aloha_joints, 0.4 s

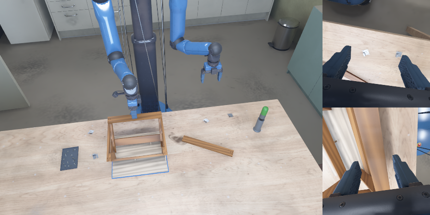R joints -14 14 96 0 -109 -75, 501 -110 997, 0 -1 -100, -100 1 0, 62. L joints 33 -8 124 0 -115 -34, 319 374 1011, 0 0 -100, 0 100 0, 94. Torso joints 832. Base. Camera 1442 -48 2051, -67 6 -74, 13 99 -3
[0.582, -0.147, 2.160, -0.002, -2.009, -0.585, 1.00, -0.249, 0.236, 1.668, -0.006, -1.897, -1.311, 0.66, 0.832, 0.000, 0.000, 0.000]

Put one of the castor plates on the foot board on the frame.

[0.587, -0.142, 2.144, -0.002, -1.999, -0.589, 0.96, -0.241, 0.232, 1.676, -0.006, -1.904, -1.310, 0.66, 0.832, 0.000, 0.000, 0.000]
